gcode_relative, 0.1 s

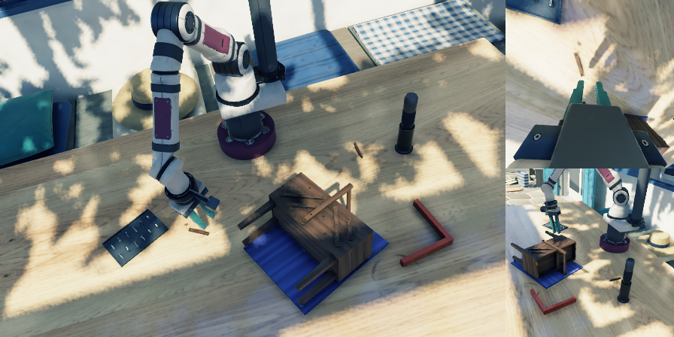R 291 -166 60, -14 14 -98, -60 78 19, 22. Camera 971 -83 947, -67 5 -74, 24 96 -14

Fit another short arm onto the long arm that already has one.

G91 G1 X-4.0 Y-8.5 Z-10.3 A-2.1 B-2.6 C5.9 S22.3
